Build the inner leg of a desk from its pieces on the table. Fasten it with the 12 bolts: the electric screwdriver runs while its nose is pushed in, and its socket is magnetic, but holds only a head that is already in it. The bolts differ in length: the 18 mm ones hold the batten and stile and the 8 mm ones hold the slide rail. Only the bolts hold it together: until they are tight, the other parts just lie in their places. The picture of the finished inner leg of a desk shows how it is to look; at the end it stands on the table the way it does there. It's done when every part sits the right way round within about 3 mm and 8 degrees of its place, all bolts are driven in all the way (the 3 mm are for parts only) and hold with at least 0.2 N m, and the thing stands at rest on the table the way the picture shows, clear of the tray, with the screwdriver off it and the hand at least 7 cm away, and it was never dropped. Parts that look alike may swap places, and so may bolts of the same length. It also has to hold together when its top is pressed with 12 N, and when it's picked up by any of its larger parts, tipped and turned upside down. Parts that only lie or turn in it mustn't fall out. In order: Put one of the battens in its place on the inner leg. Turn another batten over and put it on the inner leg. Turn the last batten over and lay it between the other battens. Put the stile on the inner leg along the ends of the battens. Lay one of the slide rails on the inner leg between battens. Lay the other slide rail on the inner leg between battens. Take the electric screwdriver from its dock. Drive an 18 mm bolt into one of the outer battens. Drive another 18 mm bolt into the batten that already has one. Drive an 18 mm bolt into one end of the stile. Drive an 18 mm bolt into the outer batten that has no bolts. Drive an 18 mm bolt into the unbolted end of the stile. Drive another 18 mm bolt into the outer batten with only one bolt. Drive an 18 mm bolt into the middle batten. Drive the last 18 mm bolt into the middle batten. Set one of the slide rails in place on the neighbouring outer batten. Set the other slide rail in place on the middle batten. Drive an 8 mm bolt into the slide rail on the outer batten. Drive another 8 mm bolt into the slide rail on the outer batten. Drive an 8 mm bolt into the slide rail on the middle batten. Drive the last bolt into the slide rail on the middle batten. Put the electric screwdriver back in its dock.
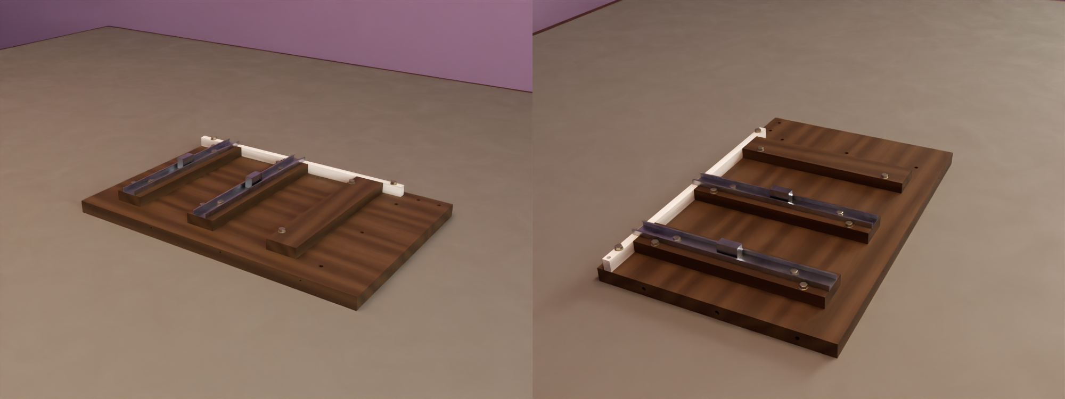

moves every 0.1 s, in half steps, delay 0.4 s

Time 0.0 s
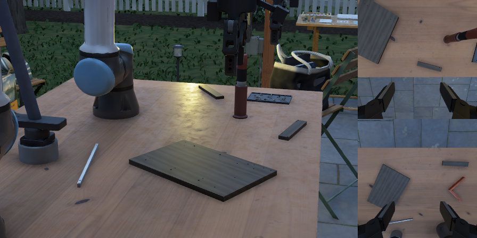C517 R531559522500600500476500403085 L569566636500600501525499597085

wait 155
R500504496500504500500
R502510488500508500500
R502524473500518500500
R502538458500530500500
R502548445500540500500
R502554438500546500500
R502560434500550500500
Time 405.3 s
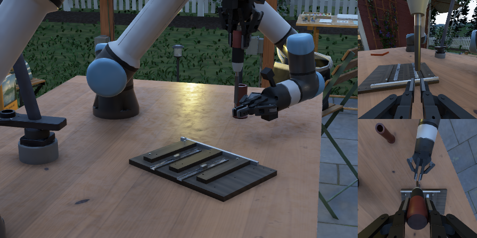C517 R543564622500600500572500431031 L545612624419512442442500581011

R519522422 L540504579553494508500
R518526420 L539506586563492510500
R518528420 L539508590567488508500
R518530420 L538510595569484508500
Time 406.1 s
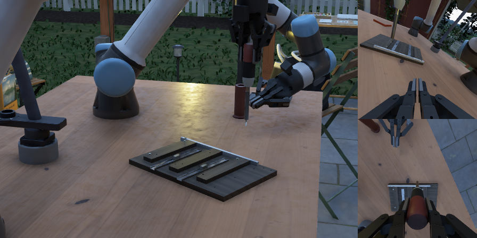C517 R548570599500600501572501431031 L560612649421534449438455565004

R503530481 L538508595566472498500
R502526495 L540508594564468497500
R503516501 L540506594561466496500
R500508500 L538504595560464494500
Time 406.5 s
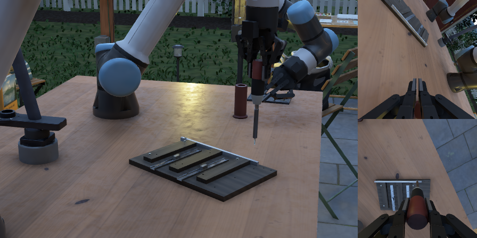C517 R552577584500600501572501431031 L568614669427554458434429524004

L540506594561462491500
L539508592559460490500
L538508593556458489500
L536508594555456485500
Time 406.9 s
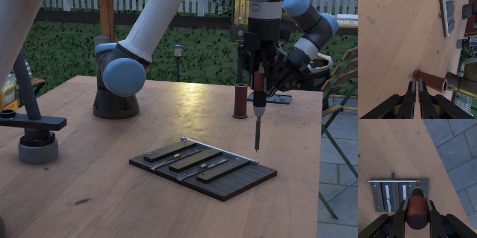C517 R553582582500600500572500431031 L576616690436571472434430474004

L538508593553456482500
L536508589549458481500
L532514575540462483500
L527520558532470484500
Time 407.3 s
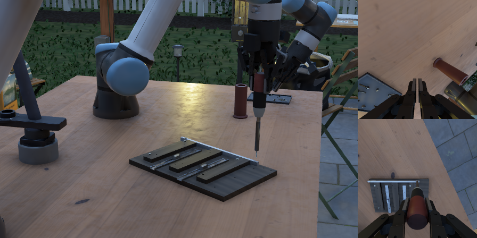C517 R552583582500600500572500431031 L584617710447584487446455429004

L517526534519482490500
L507528517511492495500
L502522506
L502510499
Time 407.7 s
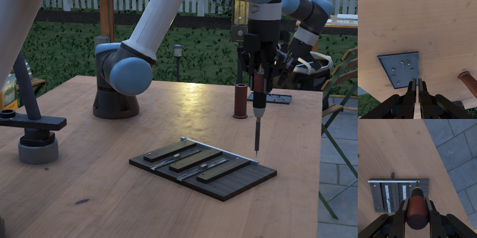C517 R552583582500600500572500431031 L592619729459591503470489405004

hold
L500502500
hold
hold
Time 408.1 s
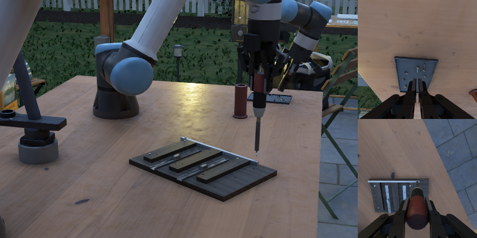C517 R552583582500600500572500431031 L594624734462592508479500402004

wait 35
R497500499 L496506500
R497502497 L492514501
R496502495 L490520502
R495504493 L490522502
R496504495 L492522501
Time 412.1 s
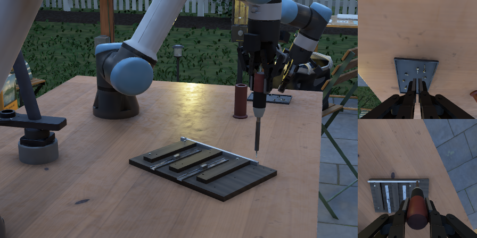C517 R552583582500600500572500431031 L594625734463592509478500402004

R497506499 L496518502
R500504500 L501510502
R500504500
R502502499 L502500504
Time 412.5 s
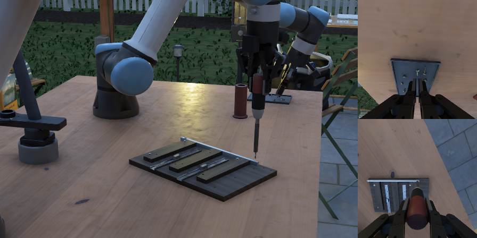C517 R552584581500600500572500431031 L592628735463592509478500402004

R500502500 L503500503
L507500501
L509500501499500498496
L511502500498500494500
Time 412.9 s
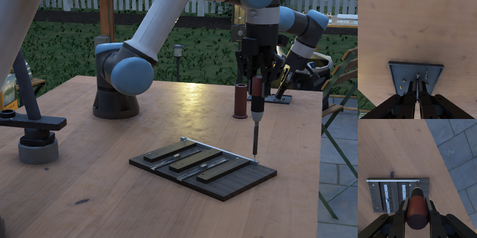C517 R551585581500600500572500431031 L592631735463592509478500402002

L511502500497500488500
L506508499494500472507
L504508498491500458500
L500508496490500456500
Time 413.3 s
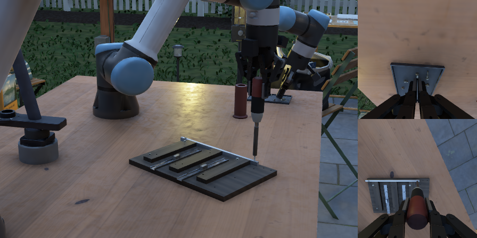C517 R551586581500600500572500431031 L594631735463593508478500402001

L499500498492500460500
L497502499494500476500
hold
L498500501
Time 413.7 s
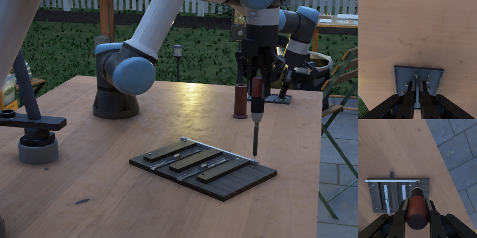C517 R551586581500600500572500431031 L595631735481598504478500402003

R502498499 L498500501
hold
L500500500
L500500500500500500496
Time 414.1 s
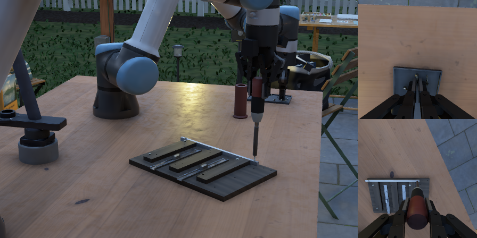C517 R551586581500600500572500431031 L595632735499600500478500402004

hold
hold
L500500500500500500509
hold
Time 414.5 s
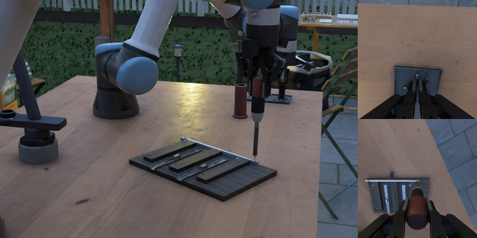C517 R551586581500600500572500431031 L595632735499600500478500402002

hold
hold
hold
hold
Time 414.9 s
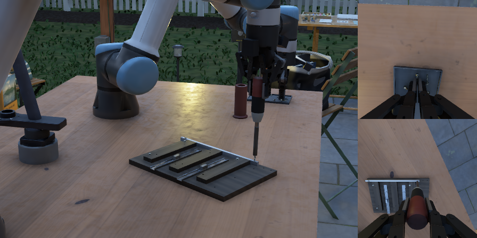C517 R551586581500600500572500431031 L595632735499600500478500402003

hold
R500500500
R500502500
R500504500
R500506500
R500506500
R500506500
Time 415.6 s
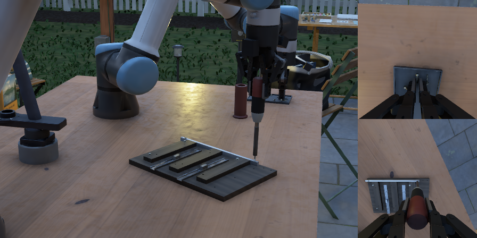C517 R551586581500600500572500431031 L595632735499600500478500402005

R500504500
R500504500
hold
hold
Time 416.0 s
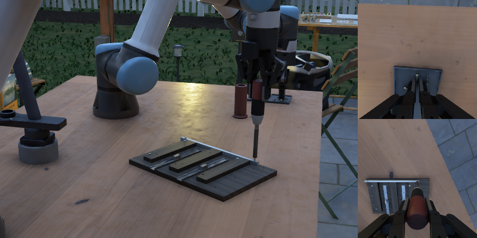C517 R551587581500600500572500431031 L595632735499600500478500402005

hold
hold
hold
hold
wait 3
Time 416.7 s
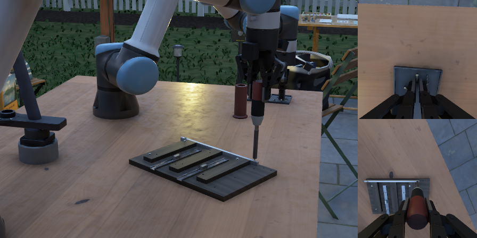C517 R551588581500600500572500431031 L595632735499600500478500402005

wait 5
R500502500
hold
R500500500
hold
R501500502
hold
hold
R500500500
hold
hold
hold
hold
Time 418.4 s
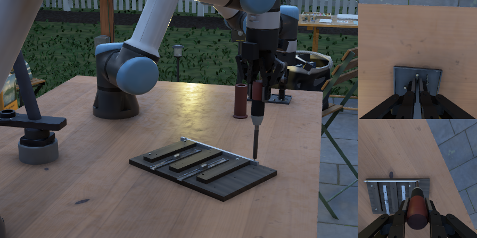C517 R552588581500600500572500431031 L595632735499600500478500402005

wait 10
L500500500500500500495
R500502500
R500506500
R500512500
R500516500
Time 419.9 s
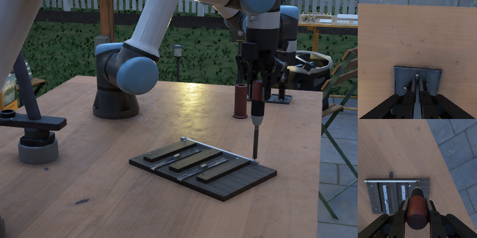C517 R552588581500600500572500431031 L595632735499600500478500402005

R500514500
R500512500
L500498500
R497512499 L500494500
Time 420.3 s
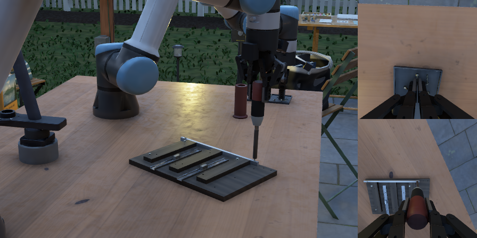C517 R551588581500600500572500431031 L595632735499600500478500402001

L500482500
R500512500 L499472498
L496458495500504500500
L491452484496508502500
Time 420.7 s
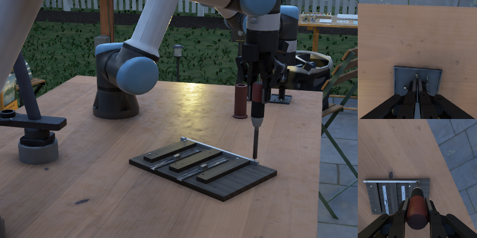C517 R552589581499600500572500431031 L595632735499600500478500402001

L482460462493516503500
L470476439490524507500
L459484420488532507500
R500512500 L453488409484536509500
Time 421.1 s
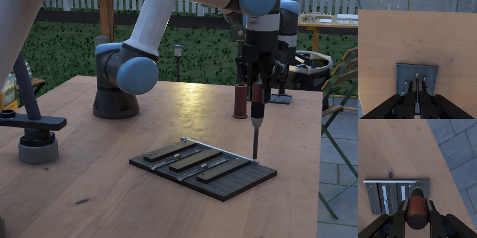C517 R551589581500600500572500431031 L594626735499600500477500403001

L452492408482538508500
L453494411481538506500
L456496412480538504500
L456498412480536504500
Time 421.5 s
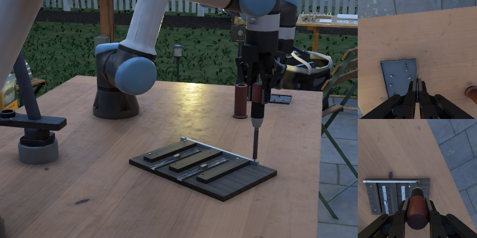C517 R551589581500600500572500431031 L588619722496600494461493408001

L454498409479536502500
L454500407479536502500
R500512500 L454498407478536501500
L454498409477536501500
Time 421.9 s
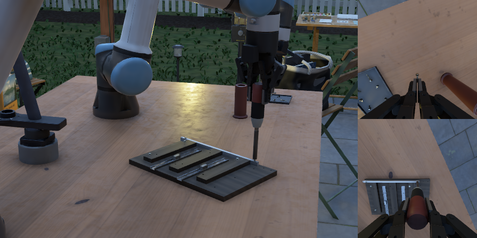C517 R551589581500600500572500431031 L578618703488598484437480425001

L454496407476536499500
L451496406475536498500
L453496409475534498500
R500512500 L451496410474534496500
